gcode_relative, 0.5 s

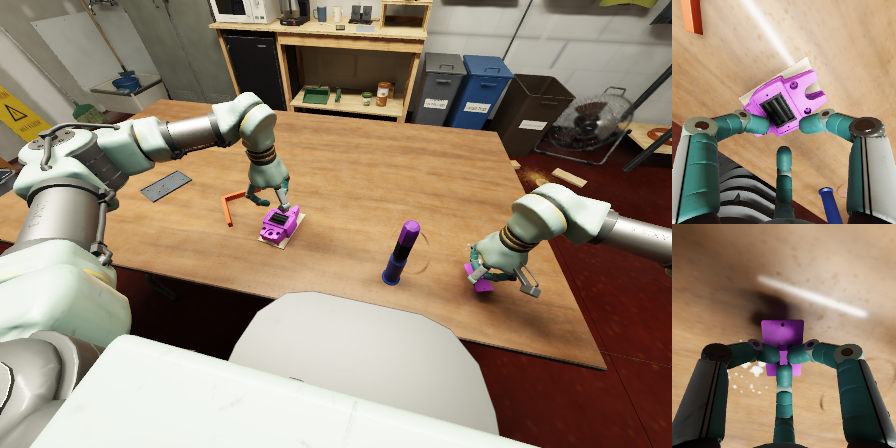R 427 -276 34, 0 0 -100, 22 98 0, 8, tips 0 -13 132, 10 6 132, -10 6 132. L 489 271 104, 0 0 -100, 99 -16 0, 36, tips 0 26 133, 22 -13 133, -23 -13 133. Base. Camera 100 16 554, 61 14 -78, 22 -98 0

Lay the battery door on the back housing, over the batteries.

T1 G91 G1 X1.9 Y0.8 Z19.1 A0.0 B0.0 C0.0 S0.0
T2 G91 G1 X0.0 Y0.0 Z0.0 A0.0 B0.0 C0.0 S36.0
